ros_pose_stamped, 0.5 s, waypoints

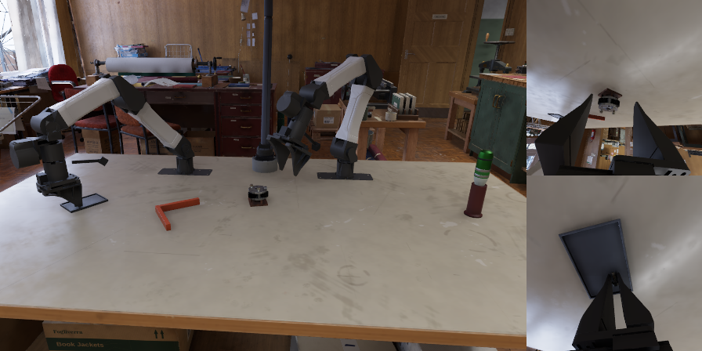R 395 -531 15, 2 1 -100, 61 79 2, 12. L 236 97 82, 36 -39 -85, 76 65 2, 68. Camera 1361 104 476, -94 -8 -35, -8 100 0
right_pose: {position: {x: 0.3946, y: -0.5313, z: 0.0152}, orientation: {x: 0.324, y: 0.946, z: 0.009, w: 0.005}}
right_gripper: {position: 0.0118}
left_pose: {position: {x: 0.2364, y: 0.0966, z: 0.0822}, orientation: {x: 0.405, y: 0.872, z: -0.106, w: 0.253}}
left_gripper: {position: 0.0679}

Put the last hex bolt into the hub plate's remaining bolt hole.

right_pose: {position: {x: 0.3926, y: -0.5338, z: 0.0150}, orientation: {x: 0.321, y: 0.947, z: 0.000, w: 0.002}}
right_gripper: {position: 0.0003}
left_gripper: {position: 0.0685}
